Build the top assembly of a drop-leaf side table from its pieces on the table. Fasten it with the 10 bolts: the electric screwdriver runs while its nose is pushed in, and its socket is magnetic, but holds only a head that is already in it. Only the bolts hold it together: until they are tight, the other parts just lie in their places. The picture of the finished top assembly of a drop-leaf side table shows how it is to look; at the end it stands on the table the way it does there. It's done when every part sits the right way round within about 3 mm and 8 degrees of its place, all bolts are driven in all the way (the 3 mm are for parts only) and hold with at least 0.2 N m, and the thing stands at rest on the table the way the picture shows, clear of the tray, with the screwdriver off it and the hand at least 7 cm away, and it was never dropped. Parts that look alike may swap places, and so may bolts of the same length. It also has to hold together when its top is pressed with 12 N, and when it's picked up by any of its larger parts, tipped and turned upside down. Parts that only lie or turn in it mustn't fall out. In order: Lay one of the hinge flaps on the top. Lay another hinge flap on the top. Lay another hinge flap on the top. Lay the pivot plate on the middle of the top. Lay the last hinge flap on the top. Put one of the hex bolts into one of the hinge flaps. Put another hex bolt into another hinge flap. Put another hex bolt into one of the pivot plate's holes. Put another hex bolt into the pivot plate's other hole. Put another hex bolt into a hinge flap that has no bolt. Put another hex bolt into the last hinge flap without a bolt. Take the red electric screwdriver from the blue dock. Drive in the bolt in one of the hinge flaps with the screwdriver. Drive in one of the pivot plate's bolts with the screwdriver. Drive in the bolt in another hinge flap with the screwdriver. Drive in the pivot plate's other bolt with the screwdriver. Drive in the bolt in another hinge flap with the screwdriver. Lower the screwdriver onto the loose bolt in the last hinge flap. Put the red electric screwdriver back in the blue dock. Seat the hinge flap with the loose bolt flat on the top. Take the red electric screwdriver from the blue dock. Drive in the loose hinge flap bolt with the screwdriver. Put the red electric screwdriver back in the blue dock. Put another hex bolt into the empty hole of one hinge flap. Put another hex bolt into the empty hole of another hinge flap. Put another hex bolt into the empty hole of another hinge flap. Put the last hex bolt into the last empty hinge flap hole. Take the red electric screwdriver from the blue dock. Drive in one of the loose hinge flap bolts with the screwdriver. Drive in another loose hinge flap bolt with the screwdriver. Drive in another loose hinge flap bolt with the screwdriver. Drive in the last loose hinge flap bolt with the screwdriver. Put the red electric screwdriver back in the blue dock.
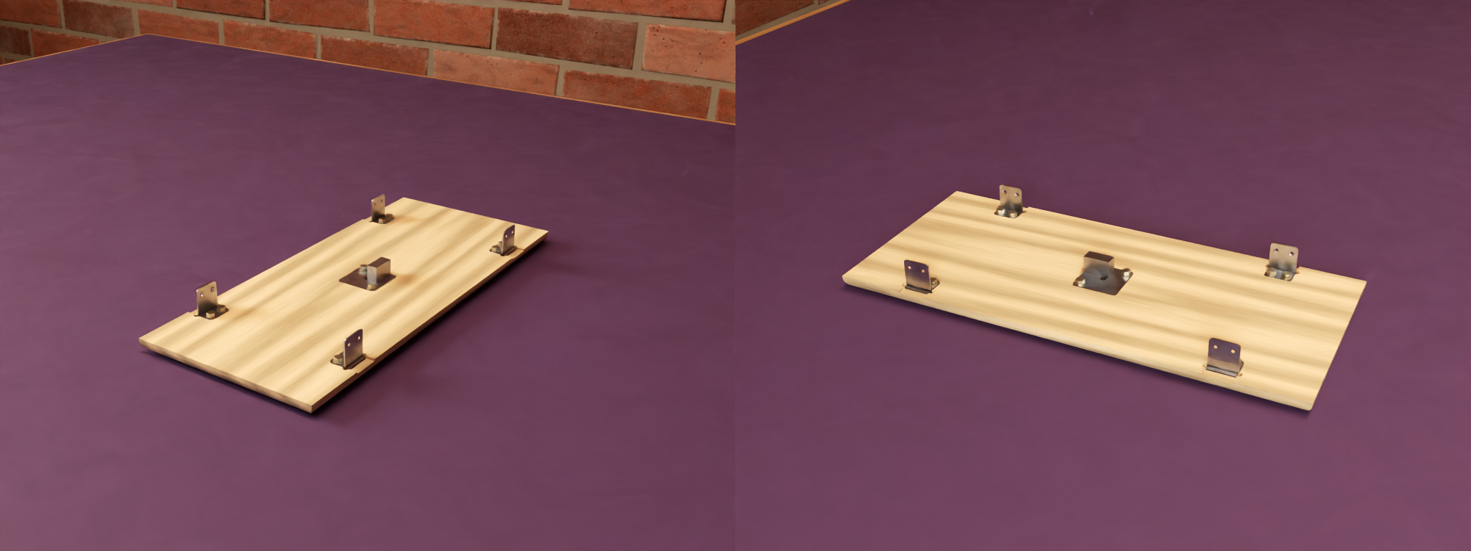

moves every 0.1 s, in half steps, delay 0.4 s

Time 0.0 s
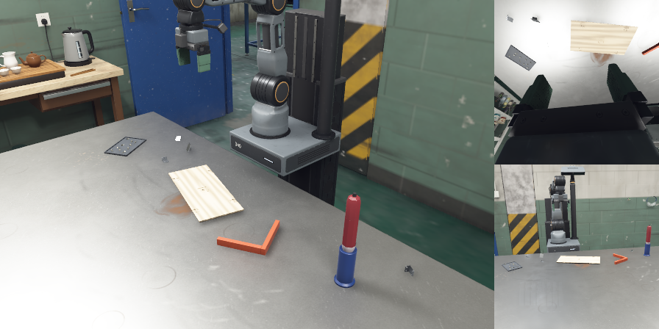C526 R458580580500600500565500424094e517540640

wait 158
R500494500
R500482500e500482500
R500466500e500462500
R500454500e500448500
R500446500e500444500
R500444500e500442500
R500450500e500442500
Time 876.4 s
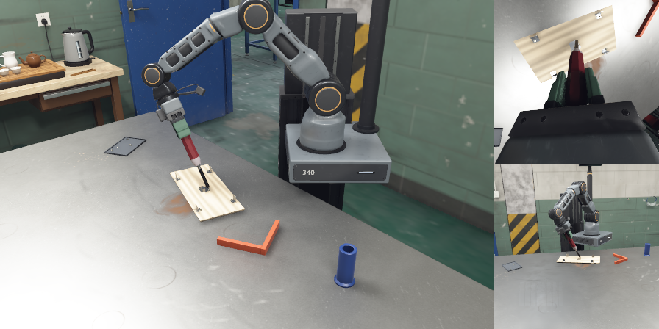C526 R451626558538589475525464410029e506540571

R465476504532524537500
R472480505527518530500
R483486504517510520500
R492490504509504511500
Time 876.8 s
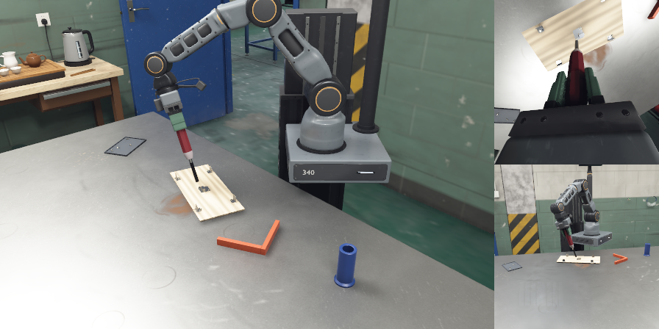C526 R446620558522596484520479404029e511536570

R496496502505502504500
hold
hold
hold
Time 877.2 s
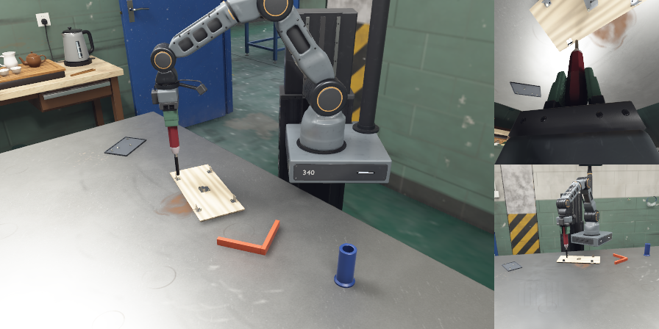C526 R441617559501600500511500401029e517532568

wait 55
R502498504
R502500510
R504506517
R506510521
R506514515
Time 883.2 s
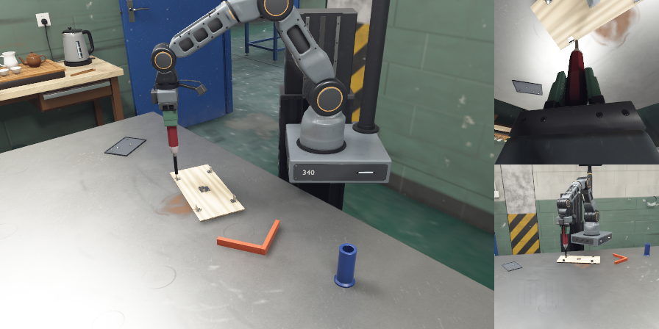C526 R441617559500600500511500401029e517532568

R502516507
R502514501
R502508501
hold
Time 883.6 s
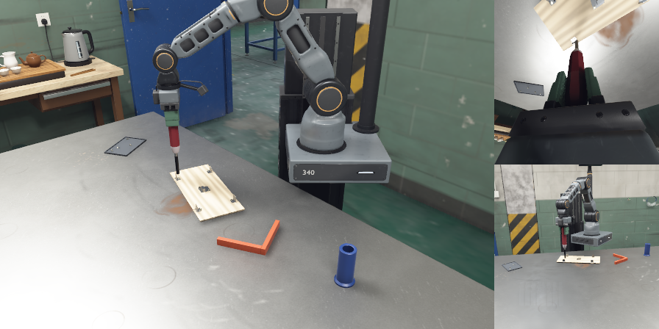C526 R442619563500600500511500401029e517532569

R500500500
hold
hold
hold
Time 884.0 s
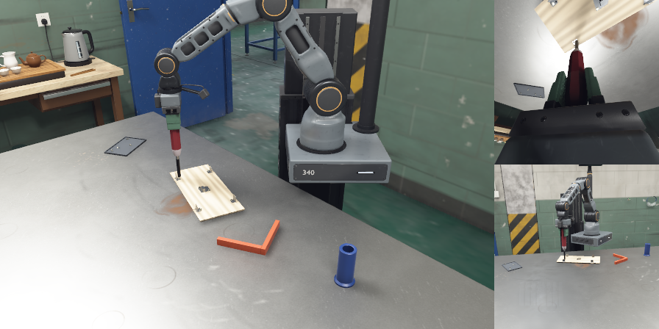C526 R442621563500600500511500401029e517532569

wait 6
R500498500
R498500499
R497500500
R499502502
R500502503
R500502500
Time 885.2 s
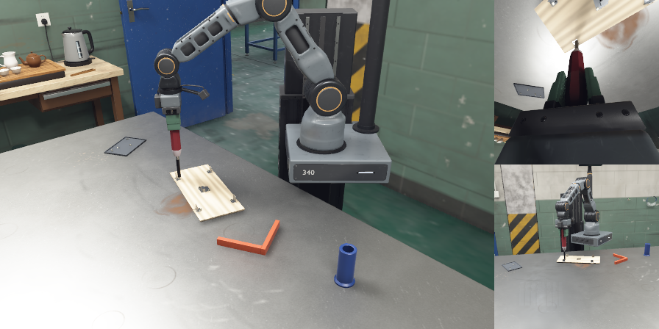C526 R442622563500600500511500401029e517532569

R501504498
R501504498
R502502501
R500498500
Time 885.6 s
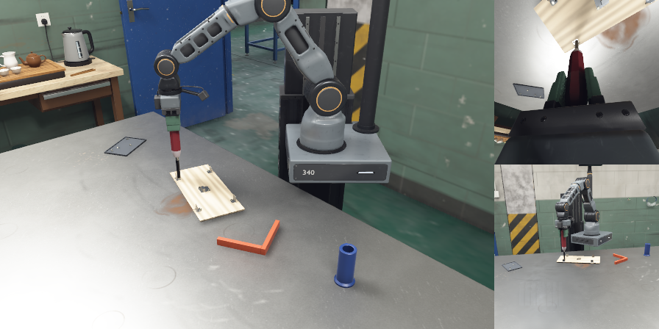C526 R442623564500600500511500401029e516533569

hold
hold
hold
hold
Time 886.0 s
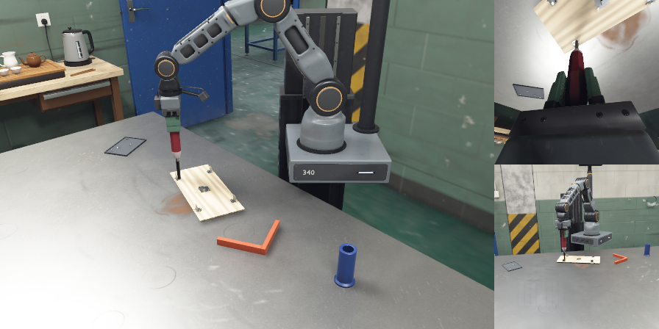C526 R442623564500600500511500401029e516533569

hold
hold
hold
hold
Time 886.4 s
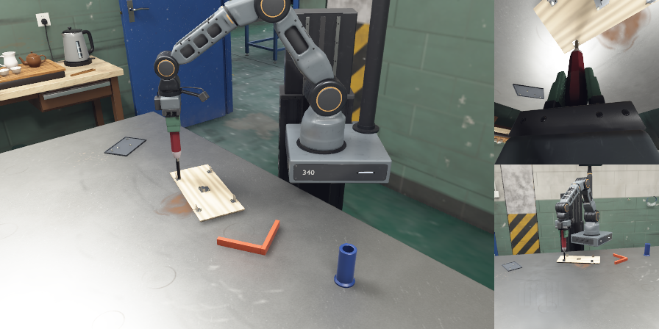C526 R442623563500600500511500401029e516533569

hold
hold
hold
hold
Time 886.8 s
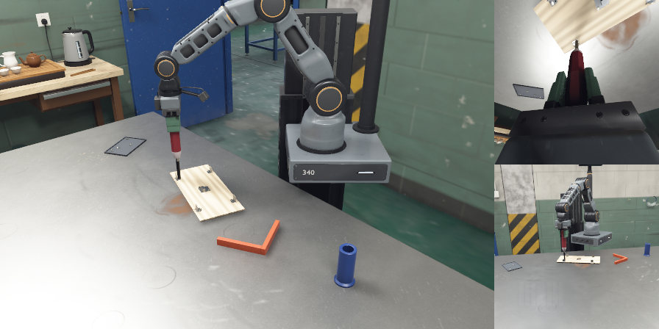C526 R442623563500600500511500401029e516533569

hold
hold
hold
hold
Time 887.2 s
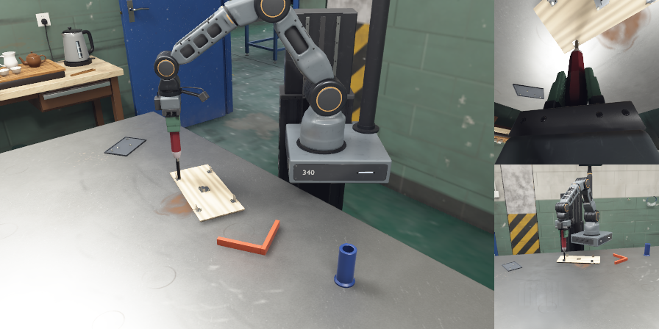C526 R442623563500600500511500401029e516533569

R502498501
R503498503499500502500
R505498504
R503496503
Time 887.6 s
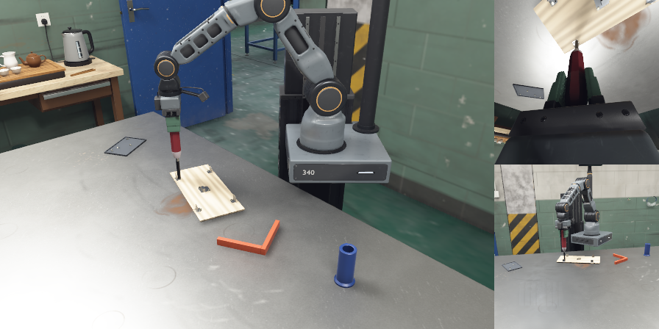C526 R442623563500600500511500401029e516533569

hold
R503498500
hold
R502500501501500498500
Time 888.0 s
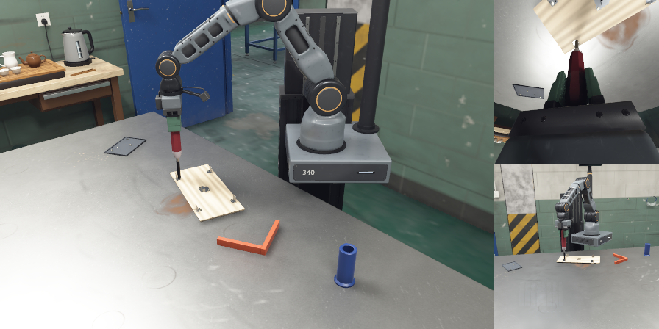C526 R442623564499600500511500401029e517532569

hold
R500500503
R499500502
hold
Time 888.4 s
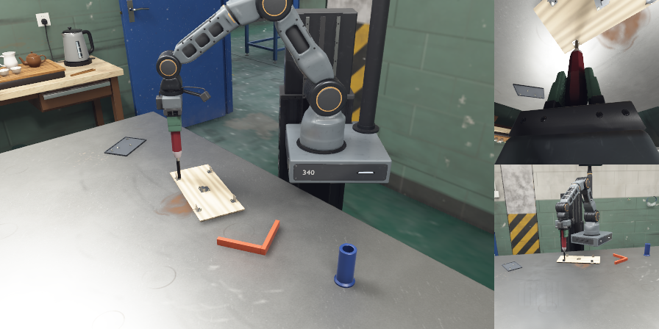C526 R443623564499600500511500401029e517532569

R498500499
hold
R500500497
R501500498
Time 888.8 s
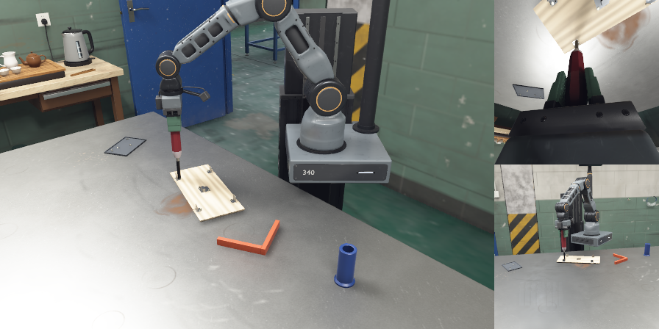C526 R442623564500600499511499401029e516532569

R503500500
R503500503
R502500504
R500500503
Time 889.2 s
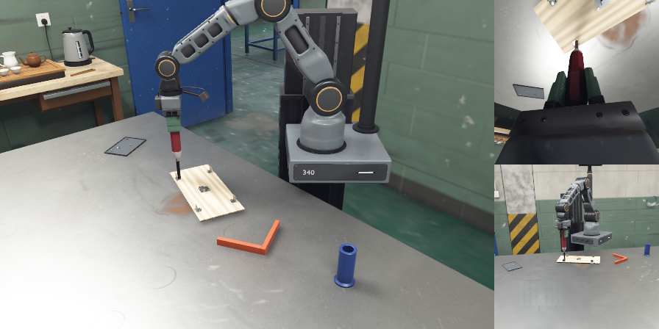C526 R442623564500600500511500401029e516532569

R499502502
hold
R500504500
hold
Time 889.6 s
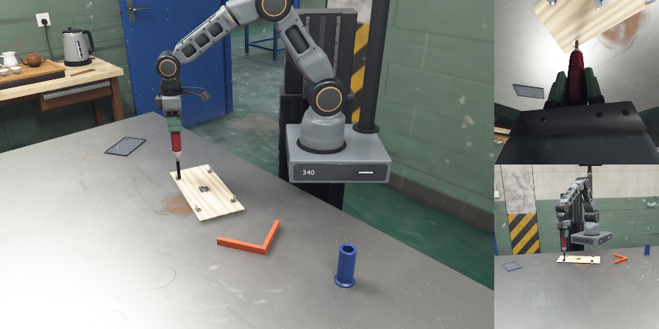C526 R442623564499600499511499401029e516532569

hold
R500502500
hold
hold
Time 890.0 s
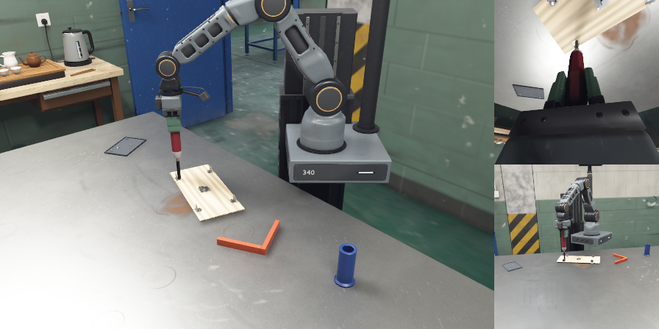C526 R442624564500600499511499401029e516532569

hold
hold
hold
hold
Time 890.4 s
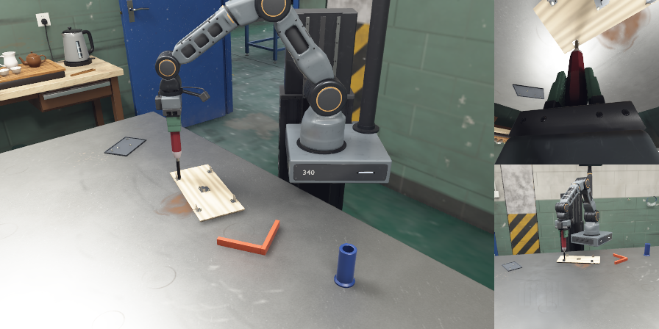C526 R442623564500600500511500401029e516532569

hold
hold
hold
hold
hold
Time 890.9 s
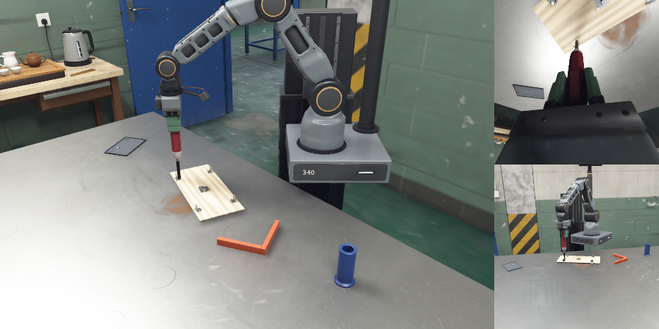C526 R442623564500600500511500401029e516532569

hold
hold
hold
R500504500
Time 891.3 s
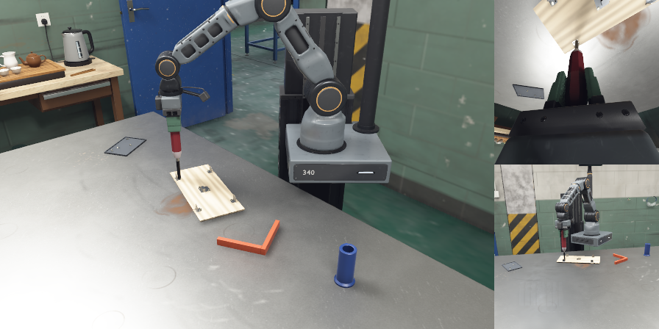C526 R442623564500600500511500401029e516532569

R500506500
R500510500
R500512500
R502512501
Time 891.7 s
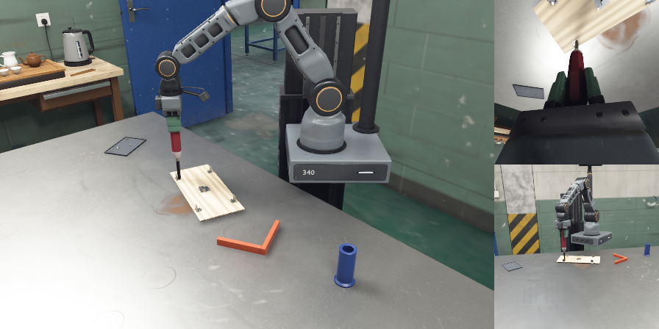C526 R442623564500600500511500401029e516532569

R502514501
R502516501
R500518500
hold
